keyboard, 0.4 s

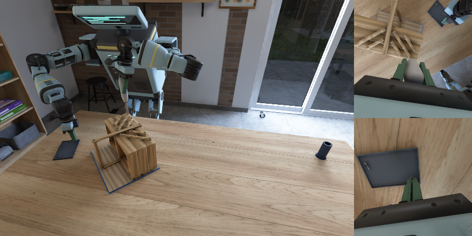R -578 675 838, 0 100 0, -28 0 96, 2. L -267 388 857, -20 97 -14, -61 0 80, 33. Base. Camera 1468, 0 54 84, 100 0 0

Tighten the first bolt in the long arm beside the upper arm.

R> z3 L> f5 x33
